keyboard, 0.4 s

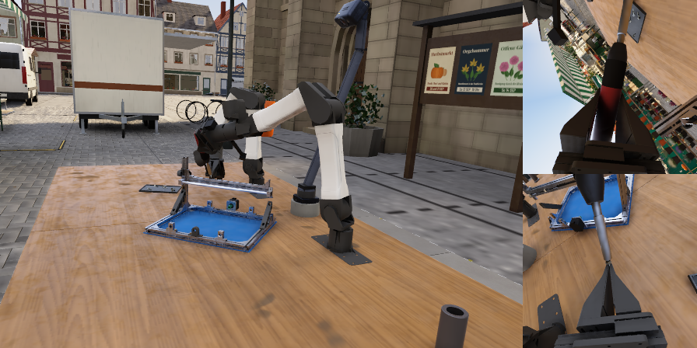R -173 323 1429, 5 57 -82, -99 12 2, 2. L -193 201 1321, -82 24 53, -28 63 -72, 31. Camera 408, 1 21 98, 100 -5 0

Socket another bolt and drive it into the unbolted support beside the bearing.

R> a1 r3 s2 x2 L> x10
